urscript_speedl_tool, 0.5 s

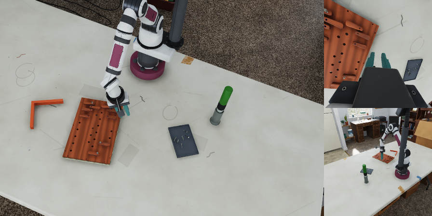R -31 1185 788, 21 97 12, 95 -23 19, 20. Camera 1255, 9 82 57, 99 -11 0

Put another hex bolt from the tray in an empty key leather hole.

speedl(in_tool([-0.083, 0.142, 0.040, -0.05, -0.63, -0.35]), a=5)
rq_move(191)
